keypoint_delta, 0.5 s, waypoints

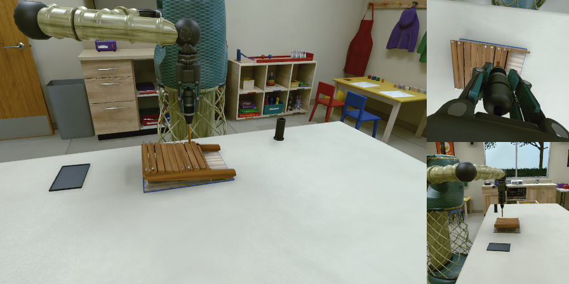R -81 289 860, 0 100 0, 99 0 11, 35. Base. Camera 517, 1 45 89, 100 -2 0

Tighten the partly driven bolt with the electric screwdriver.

R509497475524501472477501525 B500500500
